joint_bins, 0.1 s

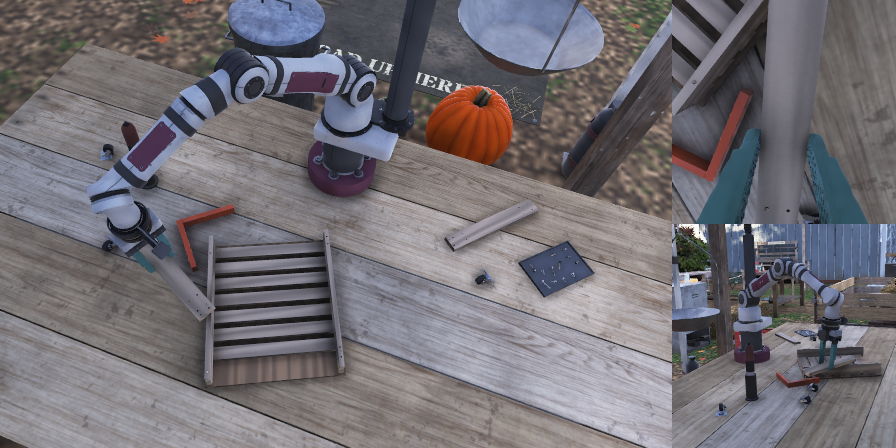R joints 28 56 62 -25 82 65, 433 -242 91, -12 4 -99, 89 -44 -12, 37. Camera 806 200 986, -54 -13 -83, -33 94 7

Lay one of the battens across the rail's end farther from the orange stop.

119 129 126 129 130 121 1
